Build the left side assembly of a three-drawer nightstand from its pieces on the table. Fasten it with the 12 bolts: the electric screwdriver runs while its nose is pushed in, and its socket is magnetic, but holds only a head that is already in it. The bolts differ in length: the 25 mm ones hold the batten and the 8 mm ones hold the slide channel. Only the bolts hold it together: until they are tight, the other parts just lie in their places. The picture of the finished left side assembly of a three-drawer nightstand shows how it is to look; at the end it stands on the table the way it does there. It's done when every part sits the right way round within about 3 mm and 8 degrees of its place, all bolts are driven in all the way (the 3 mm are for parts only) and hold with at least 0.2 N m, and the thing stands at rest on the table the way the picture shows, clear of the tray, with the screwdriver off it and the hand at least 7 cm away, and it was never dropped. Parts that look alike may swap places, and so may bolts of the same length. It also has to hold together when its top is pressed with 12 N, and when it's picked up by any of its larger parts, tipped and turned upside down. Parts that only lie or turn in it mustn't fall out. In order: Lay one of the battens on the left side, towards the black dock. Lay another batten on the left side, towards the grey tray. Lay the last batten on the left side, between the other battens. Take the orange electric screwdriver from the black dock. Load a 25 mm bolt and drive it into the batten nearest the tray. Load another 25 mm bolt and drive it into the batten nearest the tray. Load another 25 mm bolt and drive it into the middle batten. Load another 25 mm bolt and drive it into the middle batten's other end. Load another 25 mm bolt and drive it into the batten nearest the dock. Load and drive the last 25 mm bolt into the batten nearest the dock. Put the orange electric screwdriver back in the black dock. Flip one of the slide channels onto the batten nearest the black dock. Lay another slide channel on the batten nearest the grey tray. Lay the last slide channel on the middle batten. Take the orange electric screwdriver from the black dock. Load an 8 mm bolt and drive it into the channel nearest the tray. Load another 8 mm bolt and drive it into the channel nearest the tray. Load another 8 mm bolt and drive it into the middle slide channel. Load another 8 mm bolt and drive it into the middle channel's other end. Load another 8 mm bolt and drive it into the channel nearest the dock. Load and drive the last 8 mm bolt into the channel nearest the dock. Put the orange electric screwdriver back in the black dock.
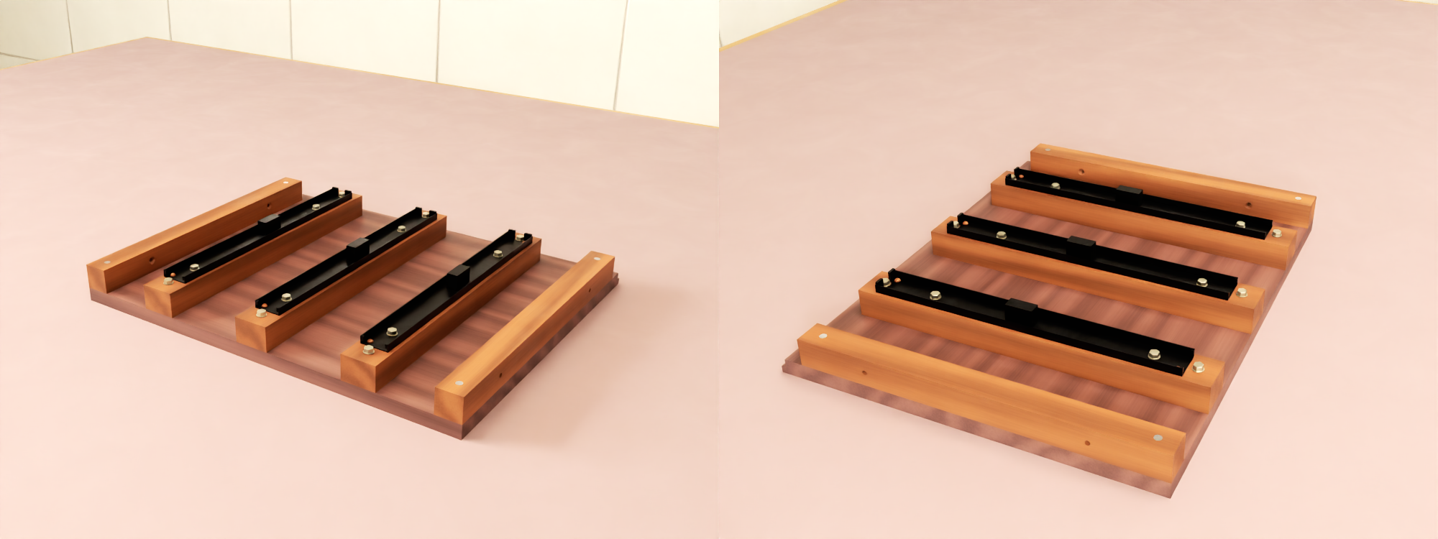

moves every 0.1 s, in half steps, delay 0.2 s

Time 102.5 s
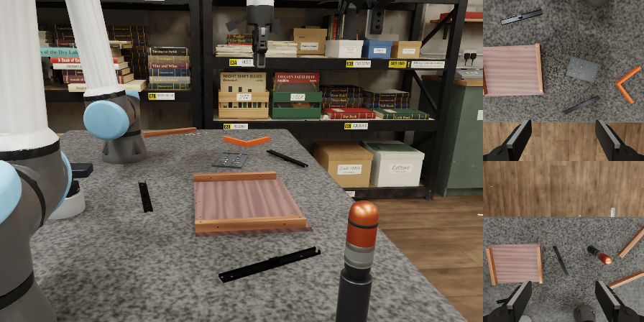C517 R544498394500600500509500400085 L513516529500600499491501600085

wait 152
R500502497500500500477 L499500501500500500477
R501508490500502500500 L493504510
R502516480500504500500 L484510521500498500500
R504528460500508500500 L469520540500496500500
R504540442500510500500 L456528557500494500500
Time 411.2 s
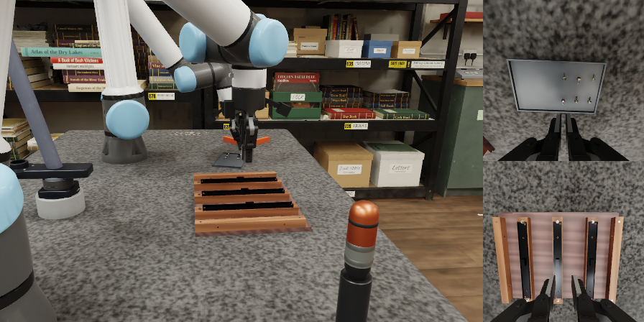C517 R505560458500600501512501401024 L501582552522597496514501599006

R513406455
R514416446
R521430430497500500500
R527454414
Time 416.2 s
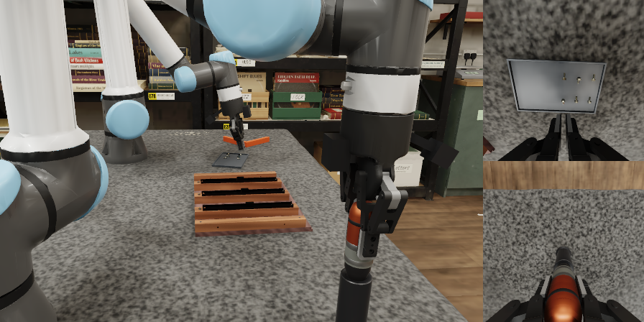C517 R537557351499600499509500400034 L501582552522597496514501599006

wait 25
L501508499
L501520499500502500500
L500530500500504500500
L500532500
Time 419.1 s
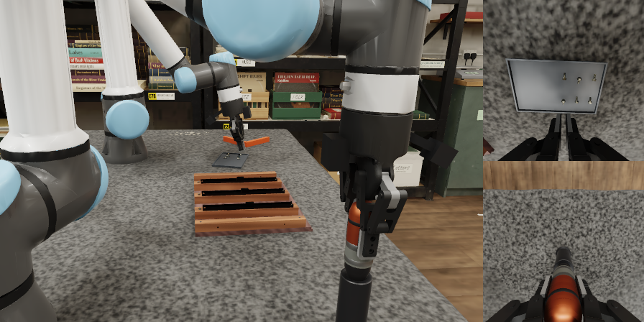C517 R537557351499600499509499400034 L502583552522597496514501599006

L501526499503502500500
L501516499
L500508500500500500500
hold
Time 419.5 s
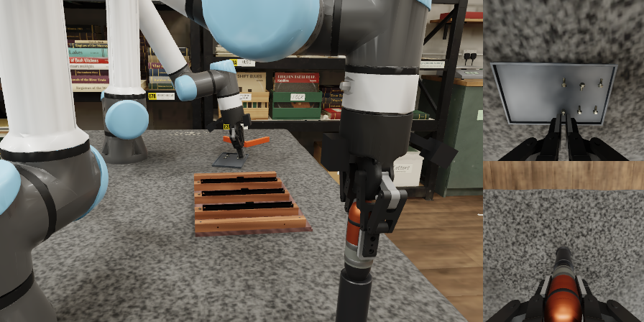C517 R537557351499600499509499400034 L502590552522597497517499599006

hold
L500502500500500500495
hold
hold
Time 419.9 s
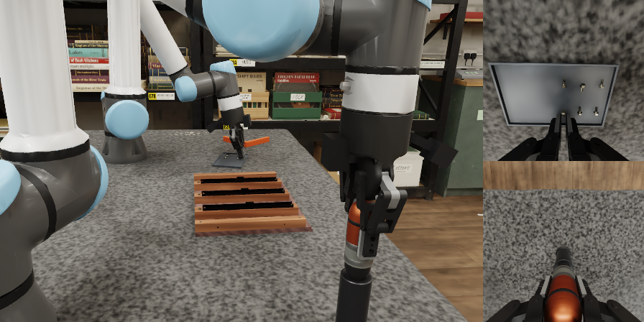C517 R537557351499600499509499400034 L502590552522598496517500599006

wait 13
R499494501
R499482501
R499460501
R501432499
R500410500
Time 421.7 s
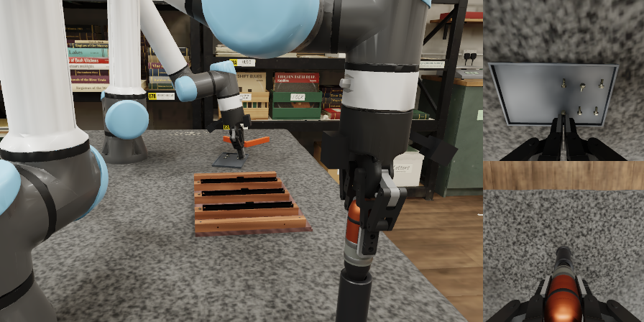C517 R537555351499600500509500400034 L502590552522598496517500599002

R500396500
R499400513
R496408534
R490432559500500500500
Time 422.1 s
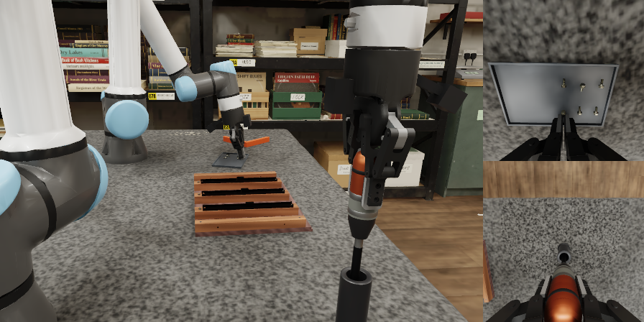C517 R537538351499600500509500400034 L502590552522598496517500599002

R486464584
R483490598
R484498604
R484500604
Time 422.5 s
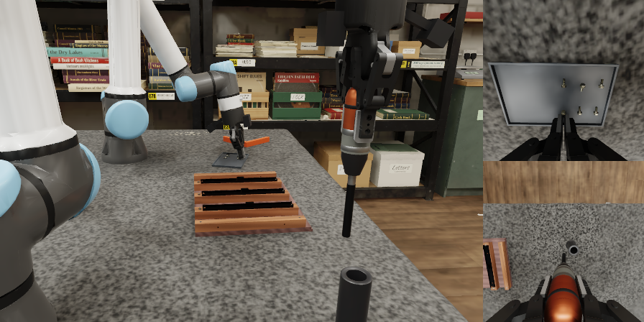C517 R535524360500600499509499400034 L502590552522598496517500599002

R484502604
R484502604
R482502606
R484502607
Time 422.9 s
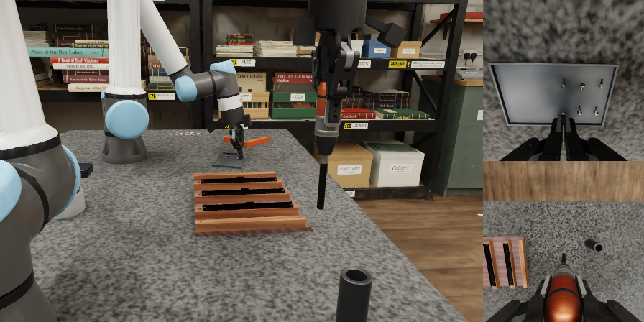C517 R531524385500600499509499400034 L502590552522598496517500599002

R485502605
R485502605
R484502607
R484500604 L500498500
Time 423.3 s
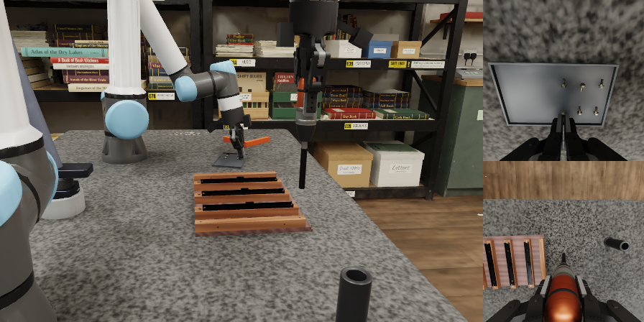C517 R527525408500600498509499400034 L502590552522598496517500599002

R482500606 L499486499
R482502606 L500466497497498500500
R481504607 L501446496493494505500
R482504606 L505440488484484515500
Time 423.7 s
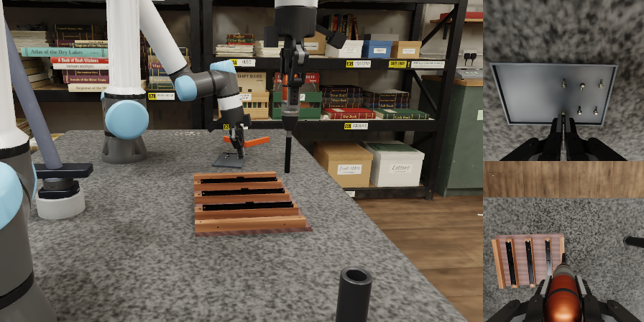C517 R523525431500600499509499400034 L501589552522598496517500599002

R484502604 L510444477467468530500
R484502604 L514452470458456540500
R484502604 L517458467455452546500
R484502604 L520466464458454549500
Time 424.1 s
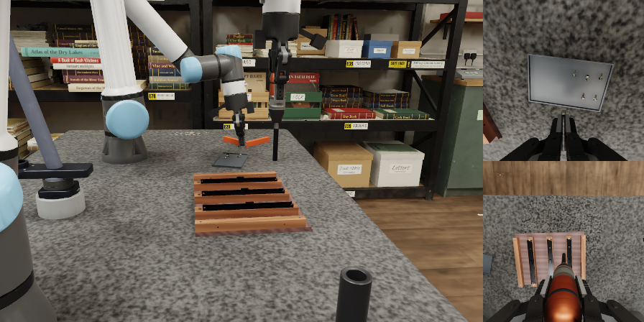C517 R519526453500600498509498400034 L503577549513598486503513599002

R485500605 L522472458462456554500
R485502605 L523478454464458557500
R485502605 L526484453467458560500
R485502603 L527490452470462562500
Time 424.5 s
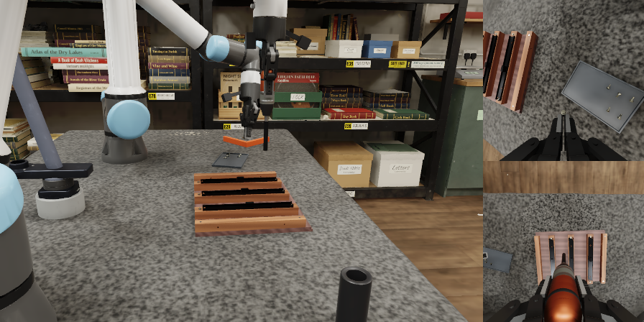C517 R515527476500600499509499400034 L507570541489590459461534586002

R484502601 L527492452472464566500
R486502593 L524494449476468568500
R488504578 L519498444479474565500
R492502560 L506508443484482550500
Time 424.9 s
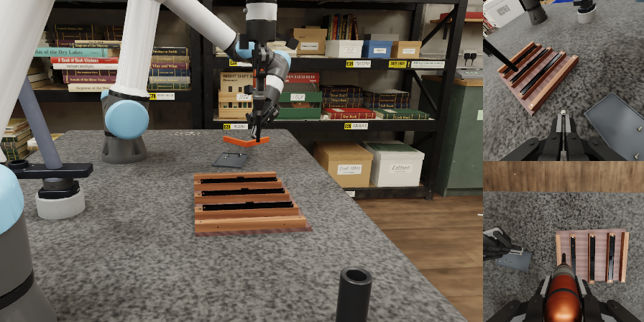C517 R512527498500600499509499400034 L512566531468569435426524562002

R495500538 L489520450491490527500
R497498521 L483524460496496510500
L485516472
L491508483
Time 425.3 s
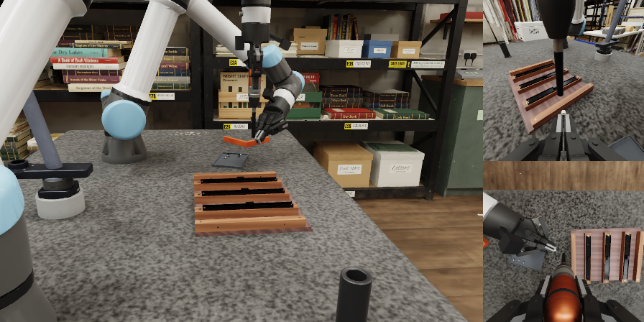C517 R509528512500600499509499400034 L513568520456548424413501550002

hold
hold
hold
hold
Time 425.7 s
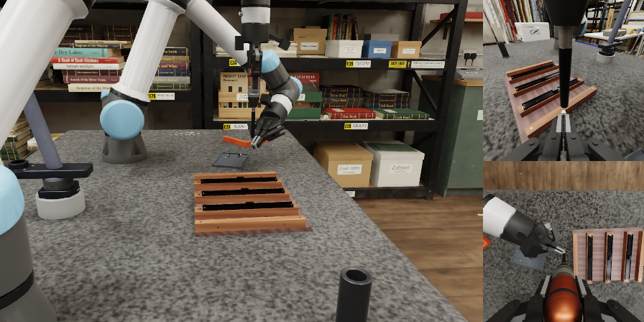C517 R509528513500600499509499400034 L511570516457547423413500549002

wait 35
R501504501
R503510503
R501514501
R500510500
R500506500
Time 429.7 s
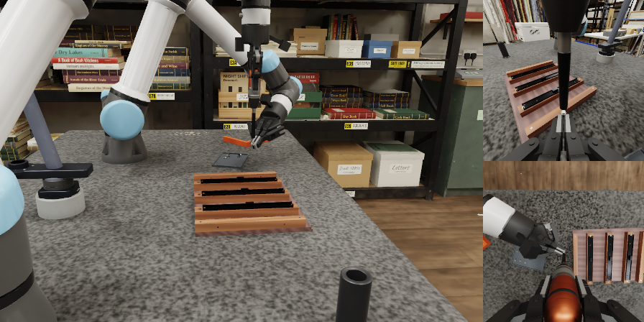C517 R510529513500600499509499400034 L511570516457547423413500549002

R500506500500498500500
R500504500500486500500
R500500500500472500500
R500498500500464500500
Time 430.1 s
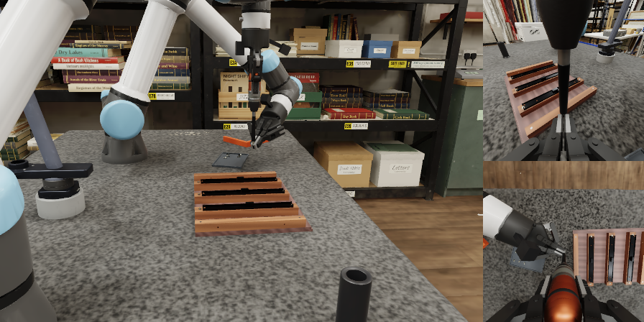C517 R510531513500600499510499400034 L511570516457547423413500549002

R500500500500462500500
R500500500500462500500
R500498500500462500500
R499498499500462500500
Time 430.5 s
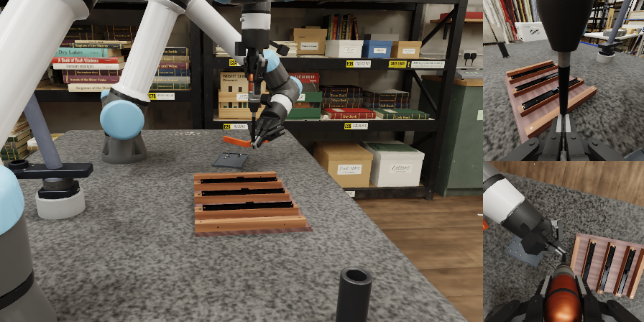C517 R510532513500600499533499406034 L511570516457547423413500549002

R499498499501466499500
R500498500500486500500
R501496501500512500500
R500496500500516500500
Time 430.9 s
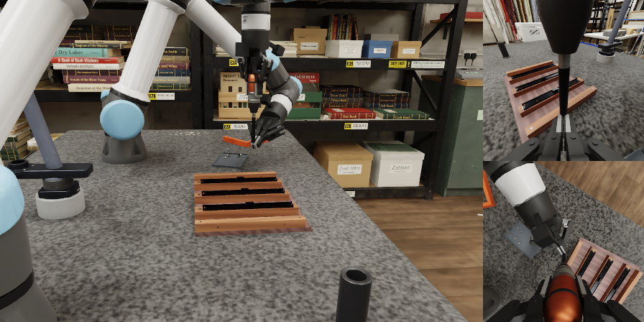C517 R509532513500600500558499419034 L511570516457547423413500549002

L500500500
hold
hold
hold
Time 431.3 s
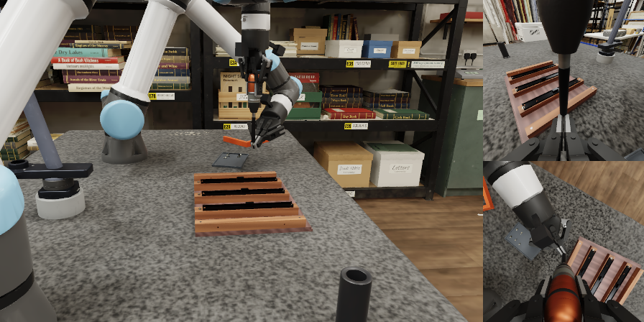C517 R509532513500600499553499415034 L511570516457547423413500549002

R500498500
R500500500
R500502500
R500498500
R500494500
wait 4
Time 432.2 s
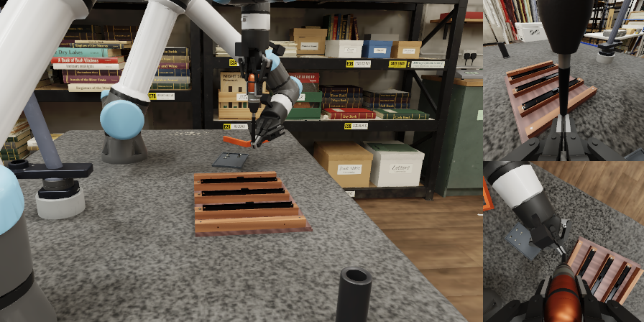C517 R509532513500600499553499415034 L511570516457547423413500549002

hold
R500498500
R500500500
R500502500
L500502500500500500514
L500500500500500500509
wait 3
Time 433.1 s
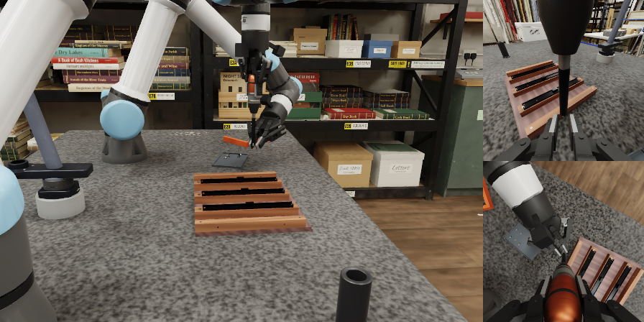C517 R509532513500600499553499415034 L511570516457547423413500549014

hold
hold
hold
hold
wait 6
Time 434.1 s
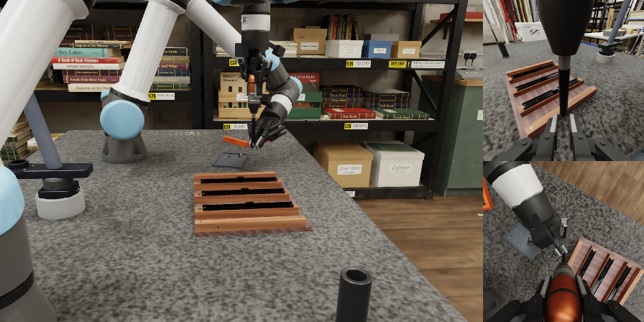C517 R509532513500600499553499415034 L511570516457547423413500549015

hold
hold
hold
hold
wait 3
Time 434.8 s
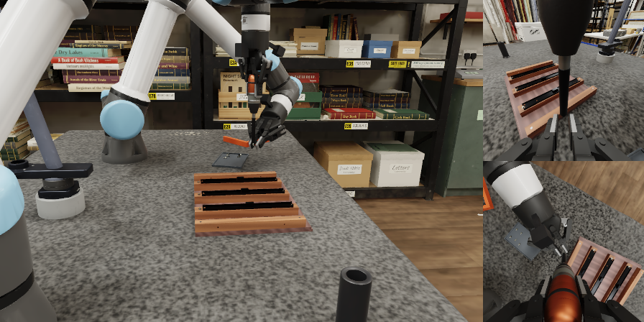C517 R509532513500600499553499415034 L511570516457547423413500549015

hold
hold
hold
hold
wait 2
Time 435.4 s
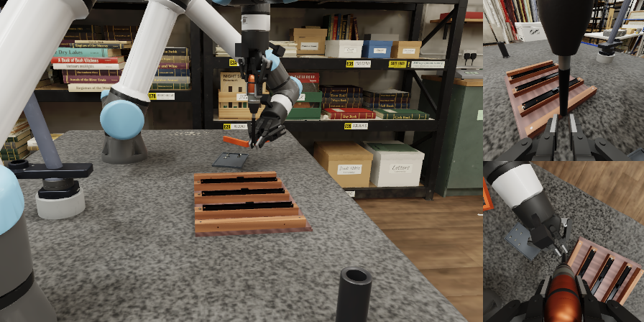C517 R509532513500600499553499415034 L511570516457547423413500549015

hold
hold
hold
hold
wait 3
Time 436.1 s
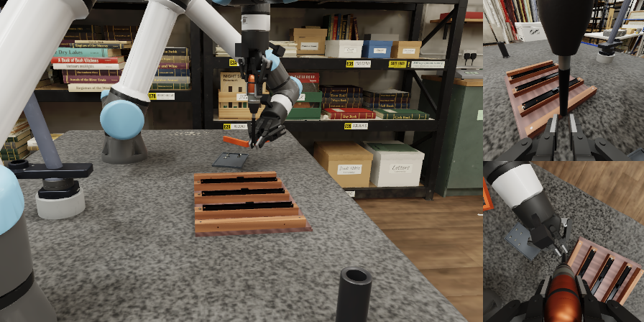C517 R509532513500600499553499415034 L511570516457547423413500549015

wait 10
L505496507
L508490518
L513482539501502493500
L514480556505508483500
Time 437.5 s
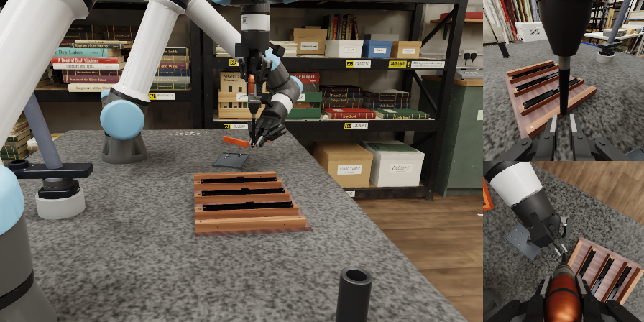C517 R509532513500600499553499415034 L512570517457547423413500549015

R493498493500502500500 L496490564510518463500
R485502484500506500500 L472506564514528446500
R470506470500512500500 L461514564518534438500
R458512457500518500500 L459516563523538439493
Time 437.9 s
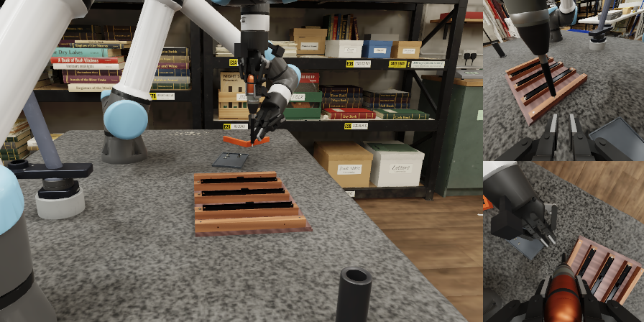C517 R508532512500600499552499415034 L512567529461559430419515557015

R446512443500522500500 L458516564526544442500
R439516434500524500500 L458518564527546444500
R436516431500526500500 L459520566530550446500
R434514432499526499500 L461520564533552452500
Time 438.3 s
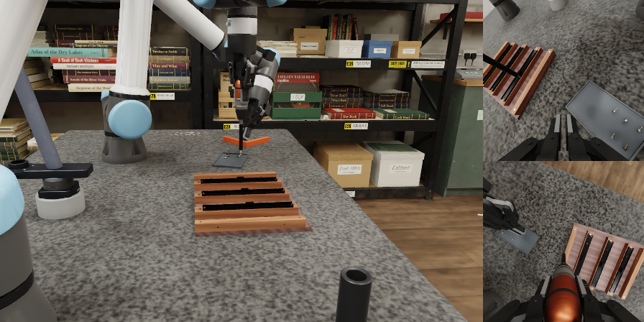C517 R499536502500600500540500408034 L503571542475583450451533580006

R437514435497524500500 L462522560536552457500
R440516438499524501500 L464526554538552461500
R454522450499522501500 L476534538535546470500
R469528466499518501500 L488538519529536477500
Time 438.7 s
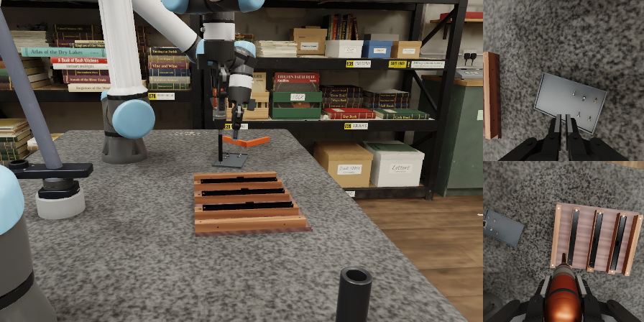C517 R485539487501600499521499402034 L495575556493597477495522597006

R484526482499512501500 L495532506522526485500
R494518495500506500500 L499520501515516489500
R500508500 L500510500508508494500
R500502500500502500500
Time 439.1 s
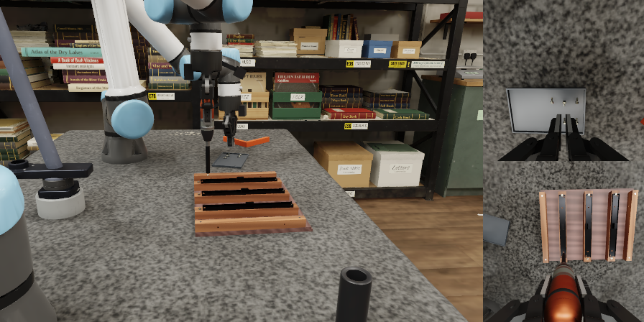C517 R479545481500600499510499400034 L492582560504600496521503598006

hold
hold
hold
hold
hold
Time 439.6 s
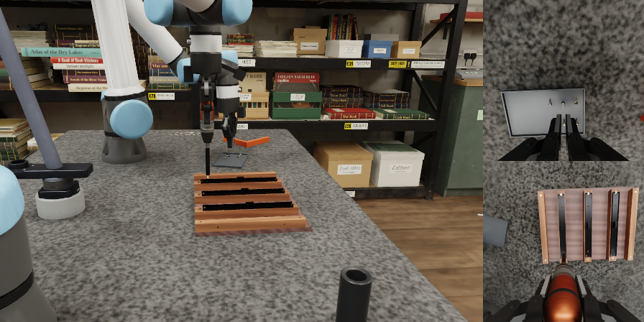C517 R479546481500600499509499400034 L492583560506600498523500597006

hold
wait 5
R501500501
R501506501
R501510501
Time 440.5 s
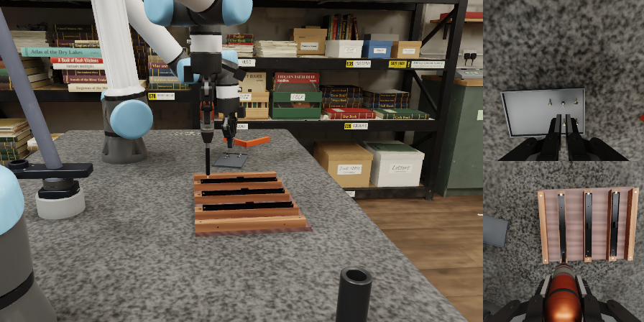C517 R479546481500600499509499400034 L492583560506600498523500597006

R500510503
R500506503
R500504500
R500504500
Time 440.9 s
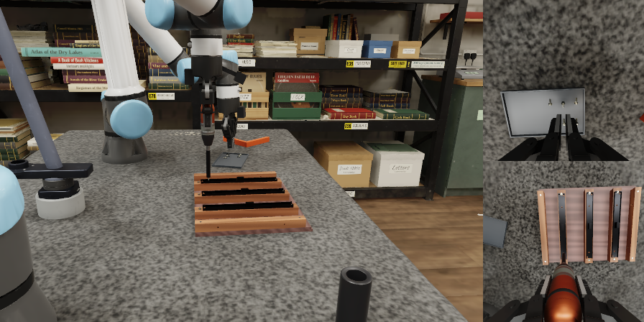C517 R480548481500600499509499400034 L492583560506600498523500597006

R500504500
R500502500
hold
hold
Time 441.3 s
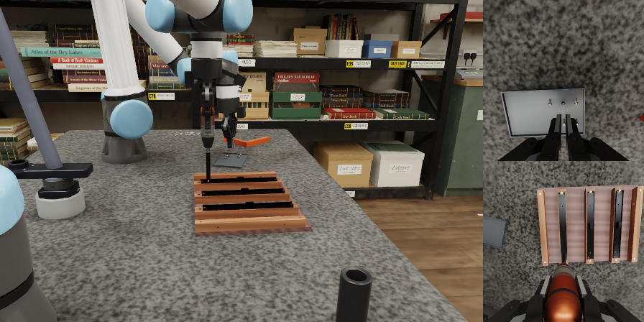C517 R480549481500600499509499400034 L492583560506600498523500597006

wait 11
R500502500
R500508500
R499510499
R499512499
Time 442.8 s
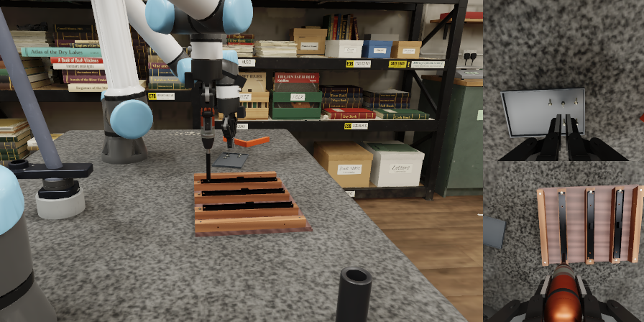C517 R480550481500600499509499400034 L492583560506600498523500597006

hold
R499508499
hold
R500508497
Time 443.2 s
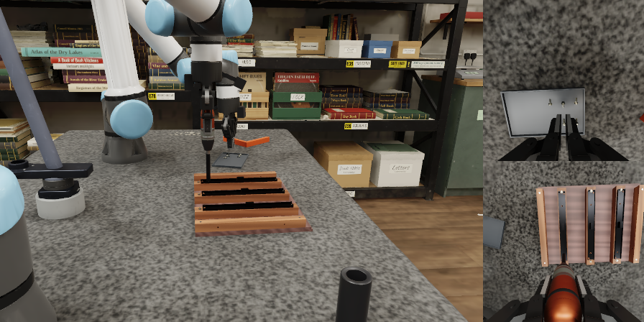C517 R480551481501600499509499400034 L492583560506600498523500597006

hold
R499508499
R499508499
hold
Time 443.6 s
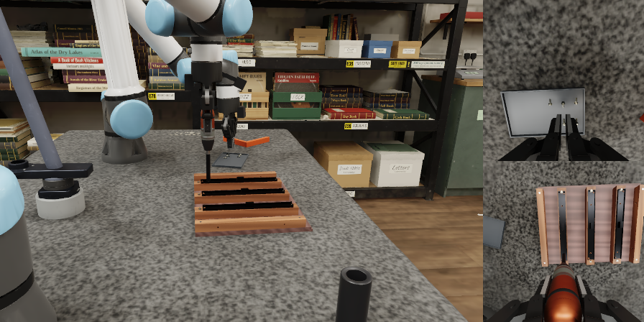C517 R480551481500600500509500400034 L492583560506600498523500597006

hold
R499508499
R499510499
hold
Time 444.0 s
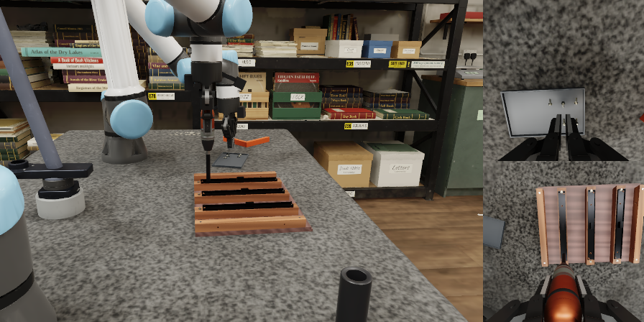C517 R480551481500600500509500400034 L492583560506600498523500597006

hold
hold
R499510499
hold
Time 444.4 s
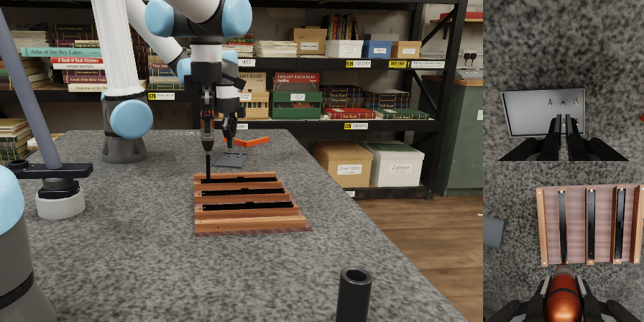C517 R480551481501600500509500400034 L492583560506600498523500597006

hold
hold
hold
hold
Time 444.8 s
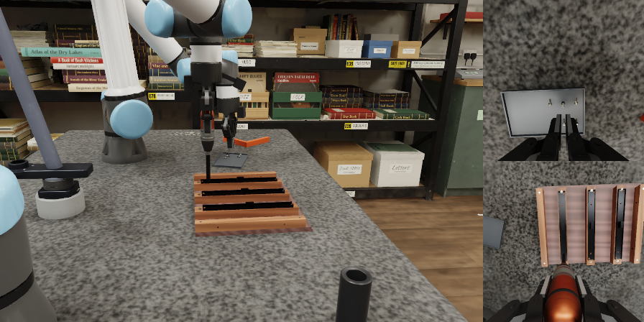C517 R480551481501600500509500400034 L492583560506600498523500597006

R499510499
hold
hold
hold
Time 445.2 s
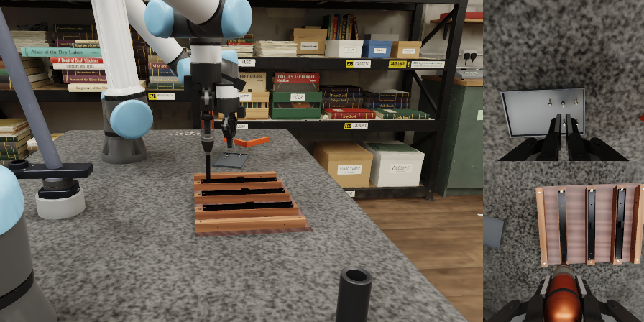C517 R479552481501600500509500400034 L492583560506600498523500597006

hold
L501504499
R499510499 L501516499
L500526500501500501500
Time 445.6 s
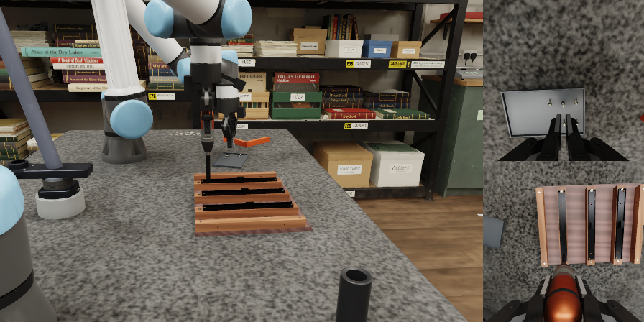C517 R479552481501600500509500400034 L493583560506600498523500597006

L499530499
L500528497501502501500
L501522499
L500512500
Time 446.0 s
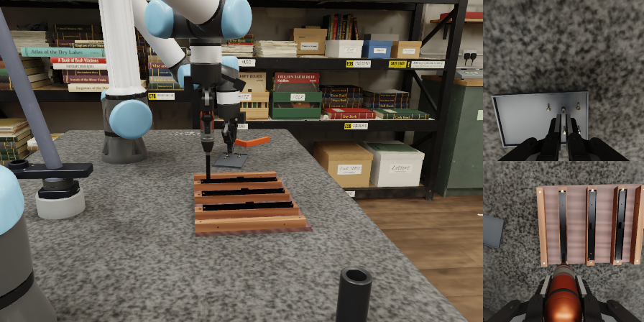C517 R479552481501600500510499400034 L492588559505600499523500597006

L500506500
L500504500
hold
L500504500499500499495
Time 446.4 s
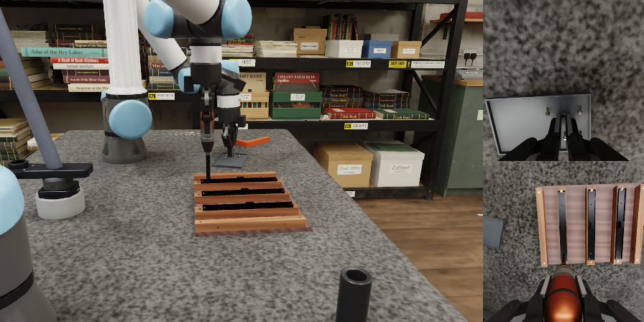C517 R479552481501600500509500400034 L493590559505600499524500597006

hold
R500510500 L500504500500500500500
hold
hold
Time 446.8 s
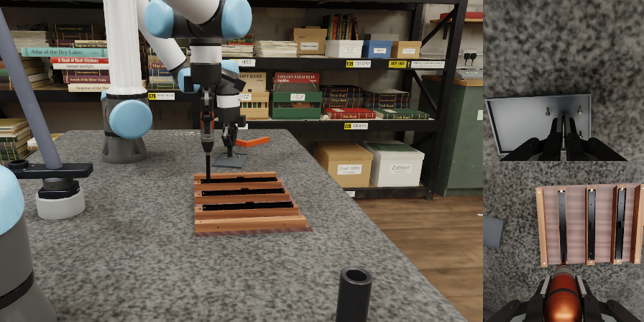C517 R479552481501600500509500400034 L493590559505600499524500597002

hold
hold
hold
hold
